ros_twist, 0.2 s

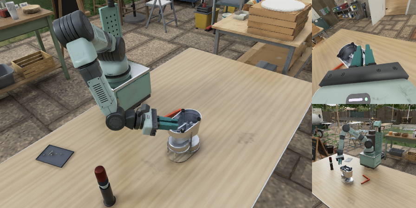R 460 -131 232, 67 70 -27, 69 -71 -13, 12. Camera 862 -647 848, -54 57 -62, 75 66 -5

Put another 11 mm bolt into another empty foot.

twist: {linear: {x: -0.089, y: -0.136, z: 0.027}, angular: {x: 0.21, y: 0.90, z: -0.26}}
gripper: {position: 0.036}
